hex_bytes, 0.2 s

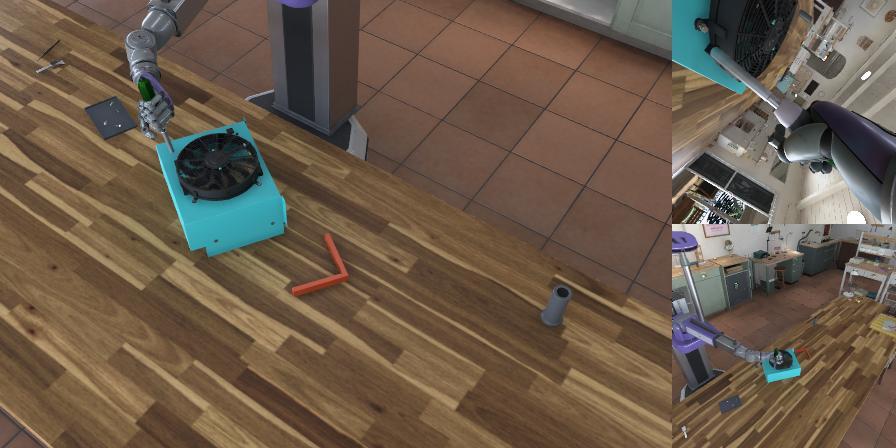R -417 1063 1126, -38 17 -91, 93 4 -38, 0, tips 35 64 103, 19 32 75, 5 29 74, -8 26 69, -19 29 64. Base. Camera 1344, 0 77 63, 100 0 0

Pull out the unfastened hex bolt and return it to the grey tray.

81C7F480981284586BFFF800800800800800800800800800800800800800800800800800800
